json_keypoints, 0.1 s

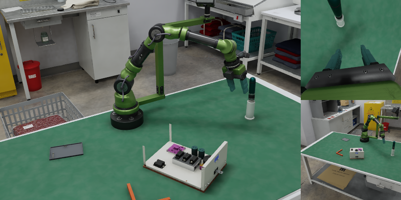R 343 423 215, 10 28 -95, 95 24 18, 59. Camera 1417 -569 905, -79 40 -46, 47 88 -4
{"arm": {"points": [330.8, 389.3, 329.5, 305.5, 413.2, 208.0, 381.3, 432.5, 222.0]}}

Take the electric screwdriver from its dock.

{"arm": {"points": [316.0, 410.9, 339.5, 289.9, 443.9, 220.3, 368.3, 451.2, 231.7]}}
